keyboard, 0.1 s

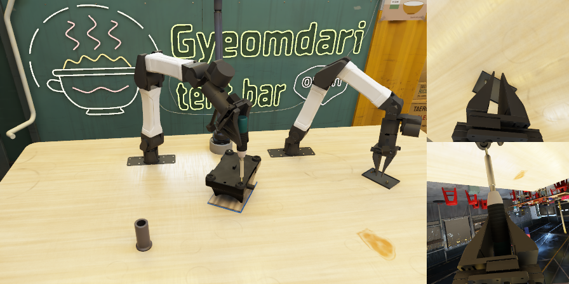R 88 494 875, 62 54 -56, 67 0 74, 31. L 604 696 1002, -2 98 -22, -80 12 58, 14. Camera 761, 0 49 87, 100 -1 0

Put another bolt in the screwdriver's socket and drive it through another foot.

R> x11 L> d13 f6 w6 i2 l1
